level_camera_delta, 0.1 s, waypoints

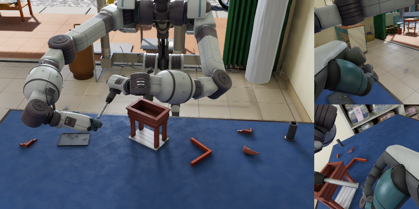R -258 807 1087, 38 59 71, 86 7 -51, 0, tips 26 50 133, 28 66 135, 9 56 79. L -175 788 1292, -7 85 53, 89 28 -34, 0, tips 48 -80 126, 30 -52 80, 8 -50 80. Base. Camera 1803, 0 55 83, 100 0 0

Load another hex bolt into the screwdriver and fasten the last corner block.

R500500501t501508496i501492495m500500500 L500499500500500500500t496489492i502496489m500499497 B500500500
